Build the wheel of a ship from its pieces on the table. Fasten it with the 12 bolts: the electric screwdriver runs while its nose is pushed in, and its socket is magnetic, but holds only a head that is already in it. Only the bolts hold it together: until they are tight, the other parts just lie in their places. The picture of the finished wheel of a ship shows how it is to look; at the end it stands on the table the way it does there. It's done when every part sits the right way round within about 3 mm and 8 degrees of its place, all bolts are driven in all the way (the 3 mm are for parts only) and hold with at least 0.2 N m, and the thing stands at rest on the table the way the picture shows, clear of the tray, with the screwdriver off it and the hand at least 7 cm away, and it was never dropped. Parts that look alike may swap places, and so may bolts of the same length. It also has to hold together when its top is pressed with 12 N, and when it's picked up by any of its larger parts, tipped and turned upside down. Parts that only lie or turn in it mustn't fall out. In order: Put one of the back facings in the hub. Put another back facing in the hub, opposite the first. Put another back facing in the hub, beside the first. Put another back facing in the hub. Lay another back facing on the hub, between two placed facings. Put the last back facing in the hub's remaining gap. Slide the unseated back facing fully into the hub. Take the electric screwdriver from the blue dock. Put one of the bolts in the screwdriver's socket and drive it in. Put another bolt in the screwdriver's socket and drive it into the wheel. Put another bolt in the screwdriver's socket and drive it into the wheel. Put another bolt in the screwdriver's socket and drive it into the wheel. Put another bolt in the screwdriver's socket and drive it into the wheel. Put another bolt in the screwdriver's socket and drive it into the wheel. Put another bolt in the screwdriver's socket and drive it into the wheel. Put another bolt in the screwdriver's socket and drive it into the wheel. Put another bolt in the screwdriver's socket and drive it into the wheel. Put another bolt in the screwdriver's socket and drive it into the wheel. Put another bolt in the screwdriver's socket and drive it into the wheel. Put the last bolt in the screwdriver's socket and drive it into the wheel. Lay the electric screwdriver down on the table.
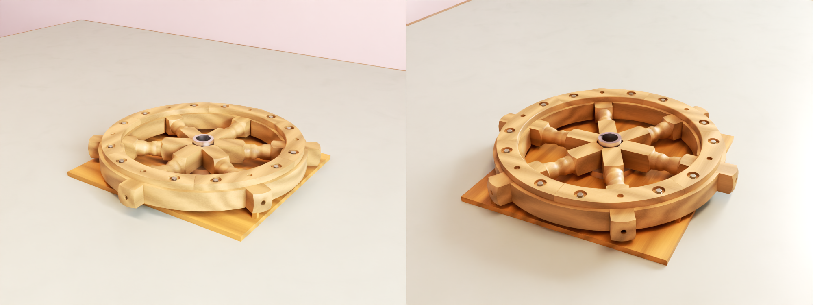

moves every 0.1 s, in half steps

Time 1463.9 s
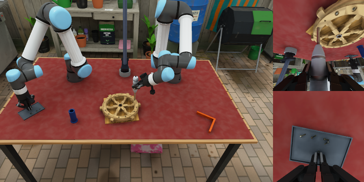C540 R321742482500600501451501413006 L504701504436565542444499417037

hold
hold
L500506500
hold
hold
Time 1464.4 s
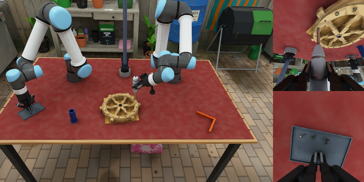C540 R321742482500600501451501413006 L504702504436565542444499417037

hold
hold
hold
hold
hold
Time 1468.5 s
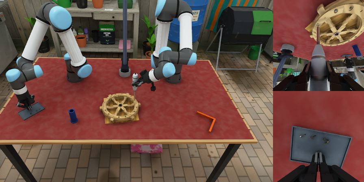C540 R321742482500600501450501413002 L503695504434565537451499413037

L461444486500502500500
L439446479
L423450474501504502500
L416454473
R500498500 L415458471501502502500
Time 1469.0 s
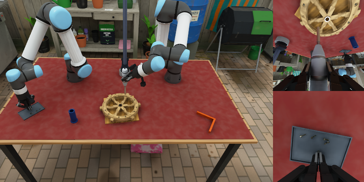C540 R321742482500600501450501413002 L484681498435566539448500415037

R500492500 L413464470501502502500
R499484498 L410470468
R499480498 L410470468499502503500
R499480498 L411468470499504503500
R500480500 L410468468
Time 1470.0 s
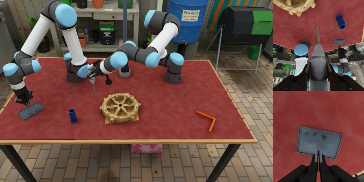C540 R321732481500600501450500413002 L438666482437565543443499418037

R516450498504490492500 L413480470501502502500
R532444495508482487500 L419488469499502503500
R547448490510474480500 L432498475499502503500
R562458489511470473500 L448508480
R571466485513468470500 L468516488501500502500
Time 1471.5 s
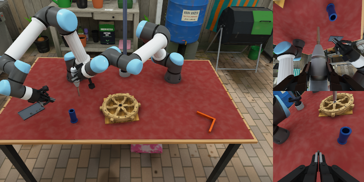C540 R374711471551571549542528414002 L416667474438565545441499419037

R576496486512476462500
R574496488513476459500
R573498491515478459500
R576498492515480459500
R578496491515482459500
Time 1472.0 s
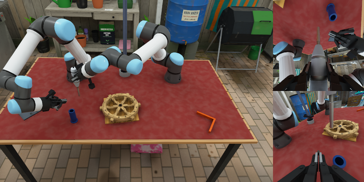C540 R394710469559544567568518429002 L416667474438565545441499419037

R576496494517484458500
R576500498517486458500
R572502504516488460500
R561500510514492467500
R546502516511496477500
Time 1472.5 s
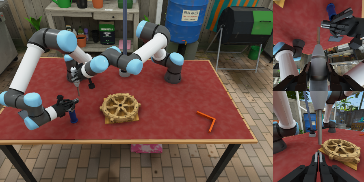C540 R412709470561514578579502439002 L416667474438565545441499419037

R529502515506498487500
hold
R503500503502500499500
hold
R500502500
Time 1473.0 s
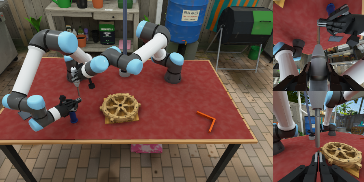C540 R415709472561509579579500439002 L416667474438565545441499419037

hold
hold
hold
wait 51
L502504499
L504512499
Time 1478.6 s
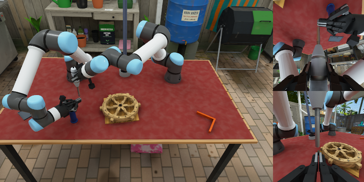C540 R415709472561510579579500439002 L416667474438565545441499419037

L504514499
R500498500 L502510499
L500506500
hold
L501502502
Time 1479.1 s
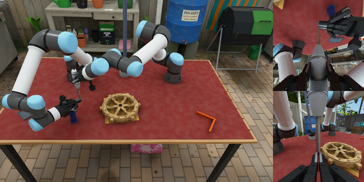C540 R415709472561510579579500439002 L416670474438565545441499419037

L501502502
L500502500
L499502498500498500500
L501504497500492500500
L502502499500486500500
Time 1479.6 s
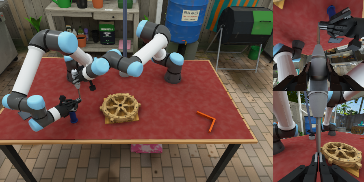C540 R415709472561510579579500439002 L416671474437565543443499418037

L500502500500480500500
L500502500498476501500
L500502500498474501500
L500500500500472500500
L501500502500482500500
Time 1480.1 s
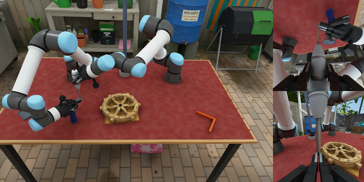C540 R415709472561510579579500439002 L416671474429565528463499407037

hold
L500502500
hold
hold
hold
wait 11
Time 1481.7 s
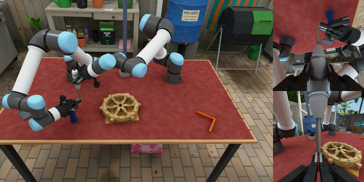C540 R415709472560510579579500439002 L416671474428565526465499406037

hold
hold
hold
hold
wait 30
R500500500500500500514
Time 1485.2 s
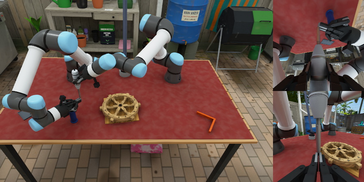C540 R415709472561510579579500439002 L416671474428565526465499406037

R500500500500500500504
R494500496 L503492501
R484500485 L508478504
R470500477500502506500 L524478513
R458502479501502515500 L549490523500502500500
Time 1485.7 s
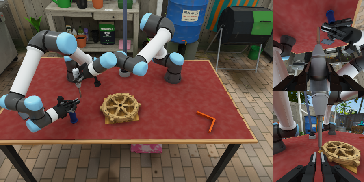C540 R411709469561511579579502439010 L419669475428565526465499406037

R448504485499506526500 L571506532500504500500
R440508492499510539500 L586514537500506500500
R439506496500514547500 L591516542499508498500
R441508500500516549500 L591518542501508497500
R439508503498518549500 L589518542501510497500
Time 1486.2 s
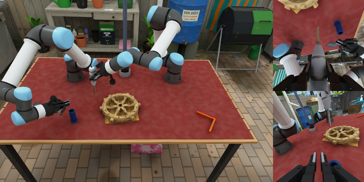C540 R396711466561533572567529431010 L441673486429564529461498408037

R441508506498520547500 L591518540501510497500
R441508508500522547500 L591518540502510499500
R439506509500526547500 L592518544502510499500
R439506509499526545500 L590520544501508497500
R439504509498528543500 L590520544499508498500
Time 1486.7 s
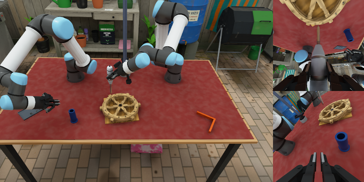C540 R379713468556559559532551420010 L466678497431564534455498411037

R439506509498530541500 L589522542501510497500
R440504511498532541500 L591524540501510497500
R442506510498534541500 L587530537501510497500
R439508509497534539500 L583534536502508499500
R439510507496536537500 L571538532502508499500
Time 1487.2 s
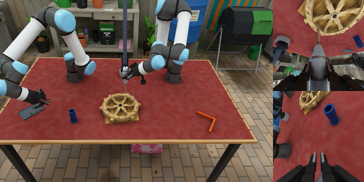C540 R362715471546579542485553416010 L489686508434564539448498414037

R441510506496538537500 L554542525499508498500
R444512509498538535500 L534540518499508498500
R443514512497538533500 L518534508
R440518511495540534500 L508522504
R441518506494542532500 L503510501
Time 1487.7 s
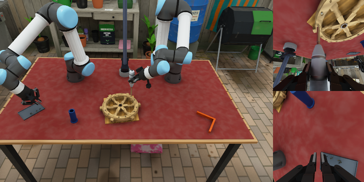C540 R347718473532591526445541427010 L497696513436565542444499417037

R443522506494542530500
R443526507492542531500 L500498500
R448532510491542529500
R452536509490544527500
R460540508490542525500
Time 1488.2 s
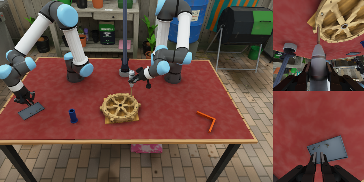C540 R331726475512599509410515459010 L497696513436565542444499417037

R470548506491538522500
R480548505492530518500
R491540503494518513500
R498524501496510508500
R500512500
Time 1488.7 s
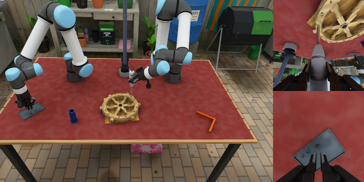C540 R326737476500600501402500482010 L497696513436565542444499417037

hold
hold
hold
hold
hold
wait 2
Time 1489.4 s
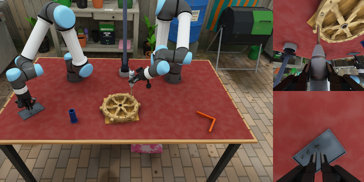C540 R326737476499600500402500482010 L497696513436565542444499417037

hold
hold
hold
hold
hold
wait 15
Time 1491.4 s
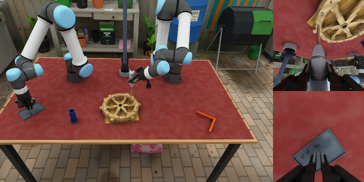C540 R326737476499600501402500482010 L497696513436565542444499417037

hold
hold
hold
hold
hold
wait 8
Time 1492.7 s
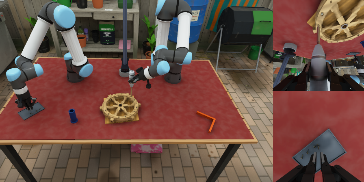C540 R326737476499600501402500482010 L497696513436565542444499417037

hold
hold
hold
hold
hold
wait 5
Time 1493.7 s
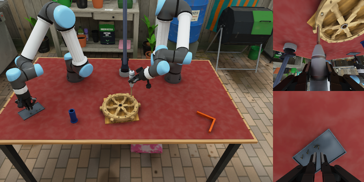C540 R326737476499600501402500482010 L497696513436565542444499417037

hold
hold
hold
hold
hold
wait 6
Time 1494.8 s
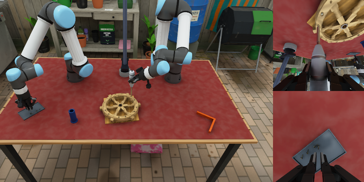C540 R326737476499600501402500482010 L497696513436565542444499417037

hold
R502504499 L500500500
R503514501503504501500 L500502500
R503522501504508501500 L498506501
R500520500 L498506501
R499514498 L499504498
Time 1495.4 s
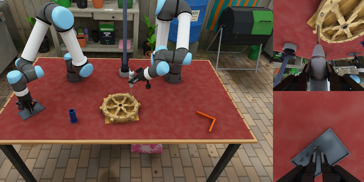C540 R326741476499600503401500486010 L497697513436565542444499417037

R500508500 L501502497
R500506500 L501502497
R500504500 L500502500
R500502500500500500503 L500502500
R500500500500500500503 L500502500
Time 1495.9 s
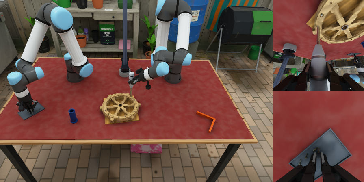C540 R326742476499600503401500486014 L497698513436565542444499417037

R498500501500500500494 L500504500
L500506500
R500500500 L500506500
hold
R501500497
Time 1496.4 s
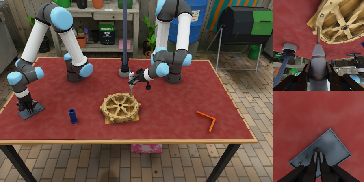C540 R326742476499600503401500486005 L497699512436565542444499417037

R500500489497500499500
R501500485496500499500
R501500491
hold
hold
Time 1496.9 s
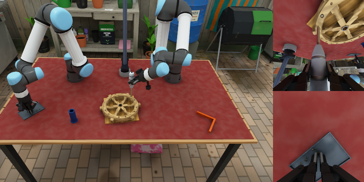C540 R326742474499600501401500486006 L497699512436565542445499417037

hold
hold
hold
hold
hold
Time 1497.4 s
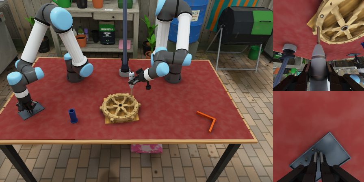C540 R326742474499600501401500486006 L497699512437565542445499417037

L499504503
hold
hold
hold
hold
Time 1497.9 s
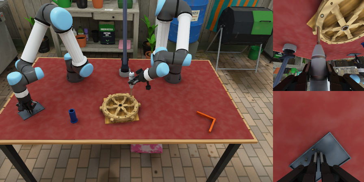C540 R326742474499600501401500486006 L497699513436565542444499417037

hold
hold
hold
hold
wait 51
R500502500
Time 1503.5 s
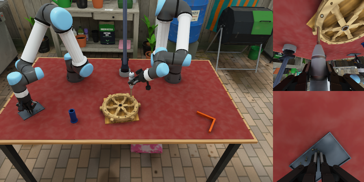C540 R326742474499600501401500486006 L497700513436565542444499417037

hold
hold
hold
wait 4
L500494500
L501490502
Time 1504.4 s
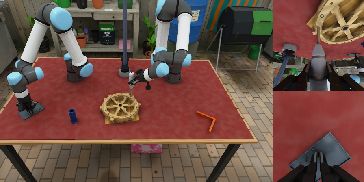C540 R326743474499600501401500486006 L497699513436565542444499417037

L501488502
hold
hold
hold
L501500497
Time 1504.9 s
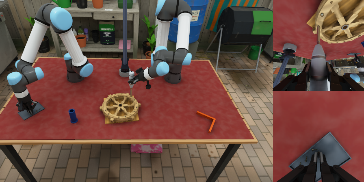C540 R326743474499600501401500486006 L497698513436565542444499417037

L501502497
L500504500
L501504502
L501506502
L500508500
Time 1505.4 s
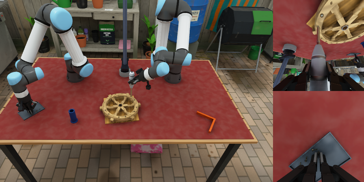C540 R326743474499600501401500486006 L497699513436565541445498417037

L498506501
hold
hold
hold
hold
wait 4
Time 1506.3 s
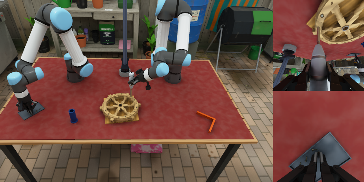C540 R326743474499600501401500486006 L497700513436565542444499417037

R500500500500500500494
L500502500
L500506500
L500506500
L500508500
